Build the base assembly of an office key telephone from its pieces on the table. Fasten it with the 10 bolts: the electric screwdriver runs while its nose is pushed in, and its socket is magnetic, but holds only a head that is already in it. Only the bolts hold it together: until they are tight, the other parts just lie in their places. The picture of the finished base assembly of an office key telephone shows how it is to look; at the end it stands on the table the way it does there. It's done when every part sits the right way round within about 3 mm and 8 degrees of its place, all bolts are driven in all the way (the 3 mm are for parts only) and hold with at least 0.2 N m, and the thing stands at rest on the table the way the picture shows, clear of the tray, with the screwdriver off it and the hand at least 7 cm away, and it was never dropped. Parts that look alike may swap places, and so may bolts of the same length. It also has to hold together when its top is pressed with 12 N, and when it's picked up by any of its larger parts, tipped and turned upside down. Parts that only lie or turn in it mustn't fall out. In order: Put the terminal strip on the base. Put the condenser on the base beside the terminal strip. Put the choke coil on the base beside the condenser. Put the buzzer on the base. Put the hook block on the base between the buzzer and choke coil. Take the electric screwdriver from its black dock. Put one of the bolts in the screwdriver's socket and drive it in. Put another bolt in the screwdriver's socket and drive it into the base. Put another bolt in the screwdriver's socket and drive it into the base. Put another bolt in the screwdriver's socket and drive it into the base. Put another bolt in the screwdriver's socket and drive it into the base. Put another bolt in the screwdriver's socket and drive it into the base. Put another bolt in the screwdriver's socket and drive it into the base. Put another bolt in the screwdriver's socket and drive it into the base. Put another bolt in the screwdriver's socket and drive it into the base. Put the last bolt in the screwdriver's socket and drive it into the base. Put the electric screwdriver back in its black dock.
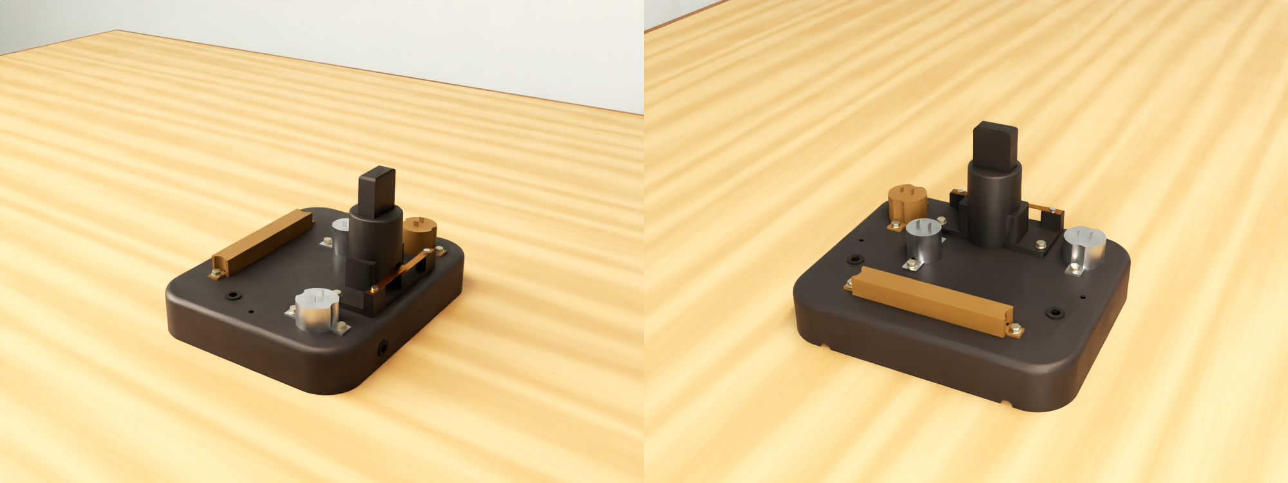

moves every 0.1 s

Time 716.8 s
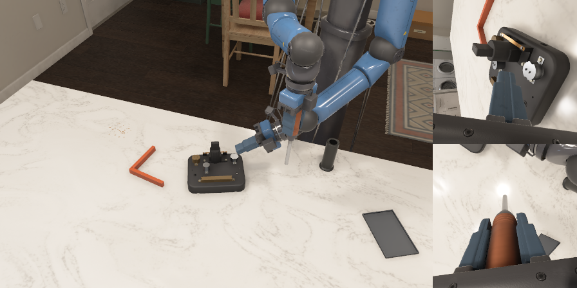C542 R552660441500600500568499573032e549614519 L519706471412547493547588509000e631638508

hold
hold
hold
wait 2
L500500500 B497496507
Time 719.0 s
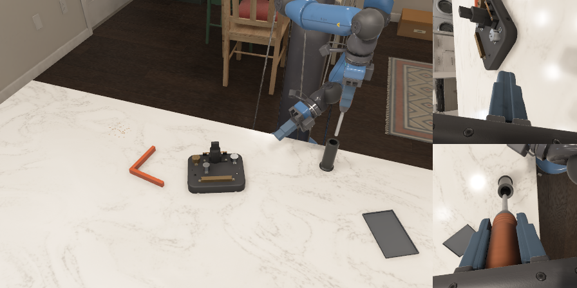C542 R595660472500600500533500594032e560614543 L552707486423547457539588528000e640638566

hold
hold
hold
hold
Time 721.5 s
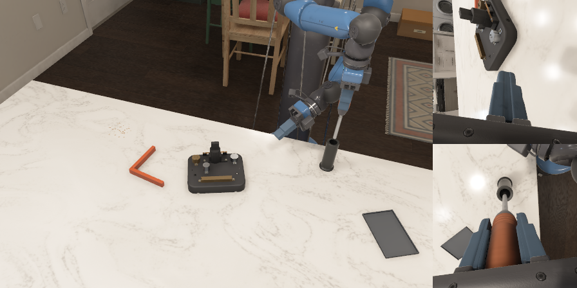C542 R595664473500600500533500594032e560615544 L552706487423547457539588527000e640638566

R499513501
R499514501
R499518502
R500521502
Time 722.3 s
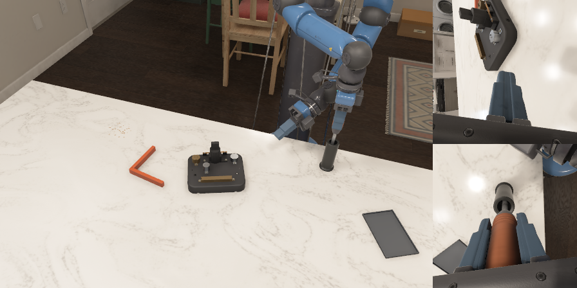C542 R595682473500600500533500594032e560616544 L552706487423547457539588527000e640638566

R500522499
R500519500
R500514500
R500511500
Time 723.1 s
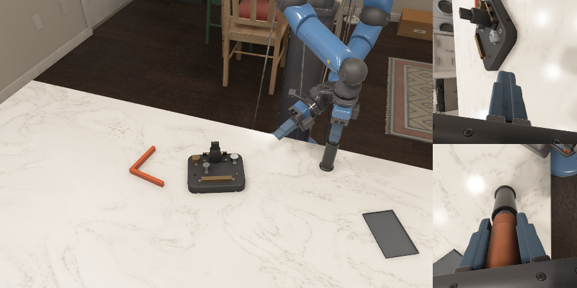C542 R595694473500600500533500594032e561613542 L552706487423547457539588527000e640638566

R500501501
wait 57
R500501501500500500528
hold
hold
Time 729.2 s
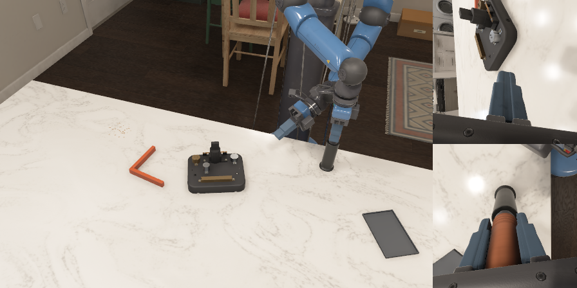C542 R595694473500600499533501594032e561613542 L552706487423547457539588527000e640638566

hold
R500501500
hold
hold
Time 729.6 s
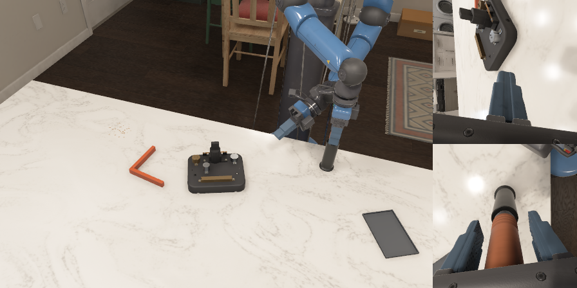C542 R595695473500600500533500594060e561612542 L552706487423547457539588527000e640638566

hold
R500499500 L500500500500500500540
R500494500 L500500500500500500540
R500487500 L500500500500500500540
R500481500 L500500500500500500540
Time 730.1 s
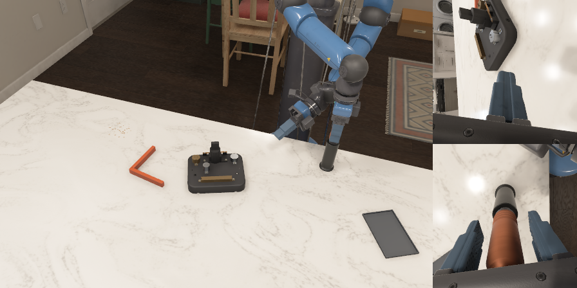C542 R595692473500600500533500594060e561614543 L552707487423547457539588527000e640638566

R500476500 L500499500500500500540
R499472501 L500499500500500500540
R499469500 L500500500500500500534
R500469500
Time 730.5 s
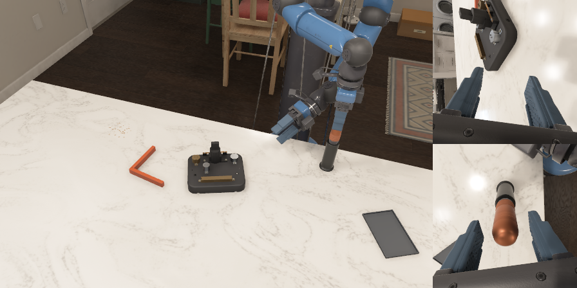C542 R595678473500600499533501594060e560616545 L552706487423547457539588527060e640638566

R501471501
R500474501
R500478501
R500484500
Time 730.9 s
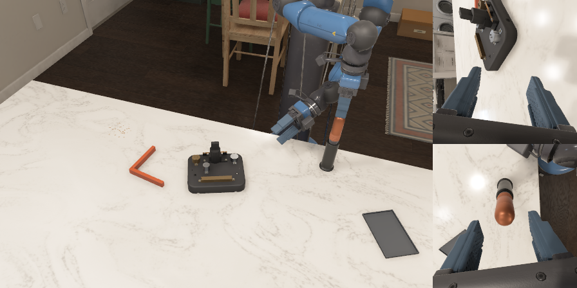C542 R595668473500600499533501594060e560616545 L552706487423547457539588527060e640638566

R500491501
R500496501
R500499500
hold
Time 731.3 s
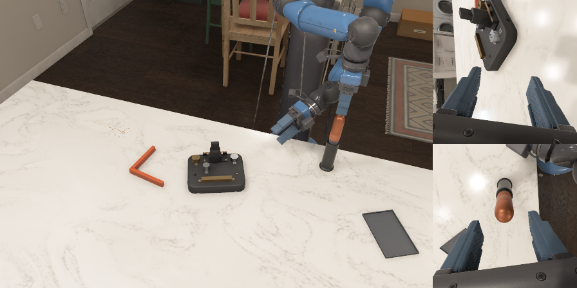C542 R595666473500600500533500594060e560616545 L552706487423547457539588527060e640638566

hold
hold
hold
hold
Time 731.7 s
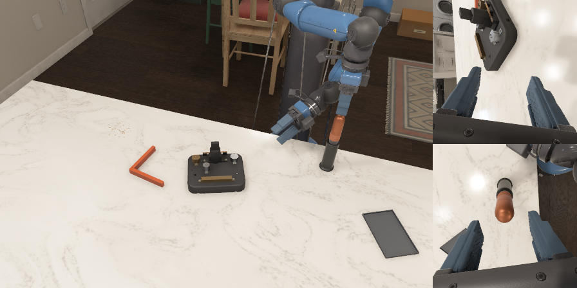C542 R595666473500600500533500594060e560616545 L552706487423547457539588527060e640638566

hold
hold
hold
hold
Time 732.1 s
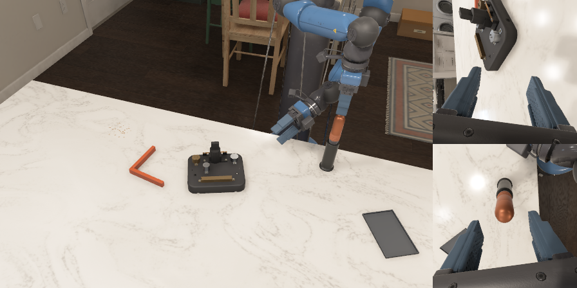C542 R595666473500600500533500594060e560616545 L552706487423547457539588527060e640638566

done
